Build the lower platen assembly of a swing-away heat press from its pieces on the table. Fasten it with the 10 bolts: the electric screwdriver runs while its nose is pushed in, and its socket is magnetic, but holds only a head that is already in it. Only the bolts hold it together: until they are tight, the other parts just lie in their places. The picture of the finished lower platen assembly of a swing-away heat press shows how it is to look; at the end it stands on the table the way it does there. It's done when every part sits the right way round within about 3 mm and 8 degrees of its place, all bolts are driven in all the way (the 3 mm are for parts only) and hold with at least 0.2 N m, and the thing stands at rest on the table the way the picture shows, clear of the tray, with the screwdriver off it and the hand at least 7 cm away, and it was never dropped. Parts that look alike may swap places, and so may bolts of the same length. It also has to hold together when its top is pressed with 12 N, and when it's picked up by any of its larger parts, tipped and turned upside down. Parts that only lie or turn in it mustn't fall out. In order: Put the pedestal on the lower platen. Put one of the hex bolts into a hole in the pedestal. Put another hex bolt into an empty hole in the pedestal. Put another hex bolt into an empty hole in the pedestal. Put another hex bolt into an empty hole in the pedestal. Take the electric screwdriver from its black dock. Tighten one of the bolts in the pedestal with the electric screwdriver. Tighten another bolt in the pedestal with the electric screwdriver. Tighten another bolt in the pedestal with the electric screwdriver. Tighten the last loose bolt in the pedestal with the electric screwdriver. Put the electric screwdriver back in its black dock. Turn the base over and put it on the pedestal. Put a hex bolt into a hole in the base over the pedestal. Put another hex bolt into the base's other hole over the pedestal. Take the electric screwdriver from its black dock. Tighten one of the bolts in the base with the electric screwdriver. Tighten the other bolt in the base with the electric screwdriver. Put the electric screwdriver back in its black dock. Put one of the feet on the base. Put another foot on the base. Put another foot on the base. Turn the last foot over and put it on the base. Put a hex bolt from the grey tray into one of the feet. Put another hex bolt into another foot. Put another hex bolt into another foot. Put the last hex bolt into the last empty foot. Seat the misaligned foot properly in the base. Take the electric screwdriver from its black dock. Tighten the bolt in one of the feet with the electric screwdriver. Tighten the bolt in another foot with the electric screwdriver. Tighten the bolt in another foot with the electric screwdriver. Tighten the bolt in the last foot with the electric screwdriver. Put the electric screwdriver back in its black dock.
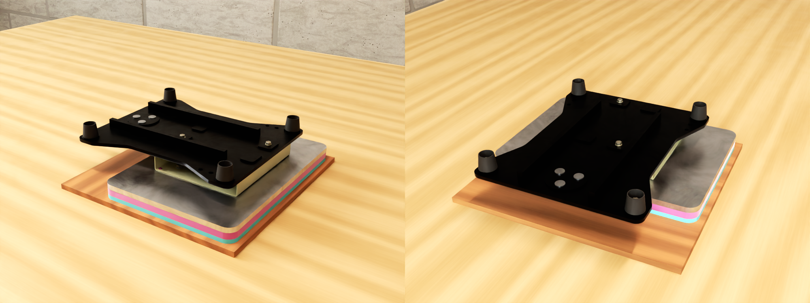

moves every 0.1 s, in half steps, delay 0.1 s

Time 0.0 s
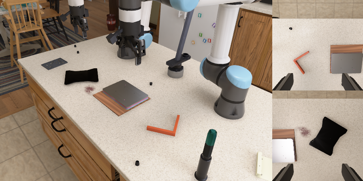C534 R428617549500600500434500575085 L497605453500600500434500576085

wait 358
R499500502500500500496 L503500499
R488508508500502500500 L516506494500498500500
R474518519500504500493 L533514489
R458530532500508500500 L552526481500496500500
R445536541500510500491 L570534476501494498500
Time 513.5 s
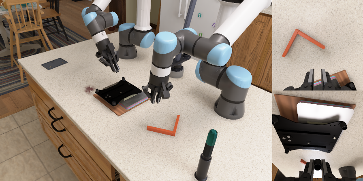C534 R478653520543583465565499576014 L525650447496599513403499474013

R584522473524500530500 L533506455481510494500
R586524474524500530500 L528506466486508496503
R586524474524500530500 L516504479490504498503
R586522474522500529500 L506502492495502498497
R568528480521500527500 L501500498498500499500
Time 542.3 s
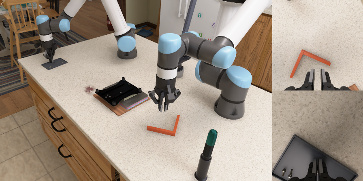C534 R357687608500600501516500599002 L531651439499600500401499488011

L471494516500532500500
R500498500 L469494517500534500500
R500482500 L466496518500536500500
R501462498 L465496520500536500500
R511450485498500495500 L467494520502536501500
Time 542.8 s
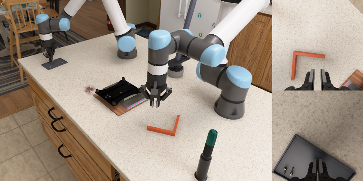C534 R357685608500600501516500599002 L522650443500600500402500520011

R526450466499502488500 L468494519502536501500
R546464444499502482500 L469496517500536500500
R563482427497502477500 L467496516499536502500
R568494421496502474500 L469496517502534501500
R569492417494504473500 L468496519502536501500
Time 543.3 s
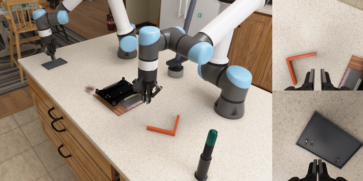C534 R368675594513599499518499598002 L513649449500600500414500551011

R569492417494504473500 L468496519500536500500
R567490418494504473500 L470496519500536500500
R567490418494502473500 L470494518499536502500
R567492418493502475500 L468494519501536503500
R567494418493504475500 L468494519502534501500
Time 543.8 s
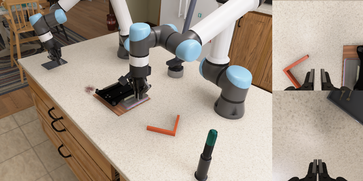C534 R385673572535594494520499598002 L505647454500600500437500578011

R566494415494504473500 L468494519500536500500
R566496415494504473500 L469494517500536500500
R566496413494504473500 L468496519500536500500
R566492413492504474500 L468494519502536501500
R567492418492504474500 L469496517502536501504
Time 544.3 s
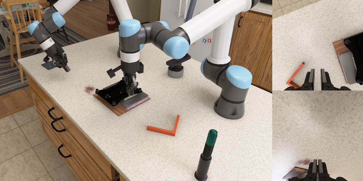C534 R403671549554583488523499597002 L496646459500600500466500594011

R567492418492504474500 L467496516500536500500
R567494418493504475500 L467496516500536500496
R566492415493504475500 L466494518499536502500
R568492416492504474500 L466494518501534503500
R568492416492504474500 L465494520502536501500
